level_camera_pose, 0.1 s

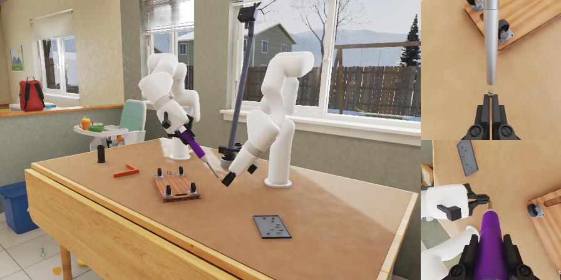R -84 239 1148, 61 78 -14, -75 63 20, 31. L 79 400 1107, -55 82 15, 25 0 97, 2. Camera 500, 0 21 98, 100 -2 0
R479560537561578486425563520031 L520600527445582515525500597002

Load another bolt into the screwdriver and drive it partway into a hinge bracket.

R479560537561578485425563520000 L518599527445582515525500597001
